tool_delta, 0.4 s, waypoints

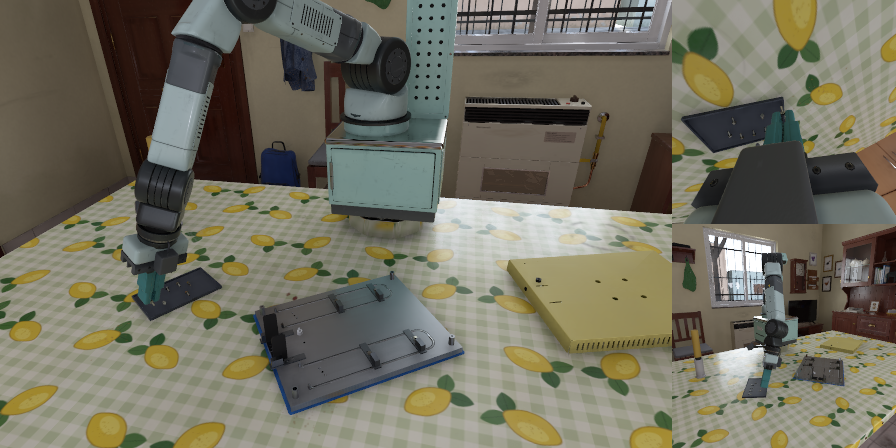R -355 468 645, -34 94 1, -63 -22 -74, 6. Camera 1282, -2 46 89, 100 4 0

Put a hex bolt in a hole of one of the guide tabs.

R585529440462470482494
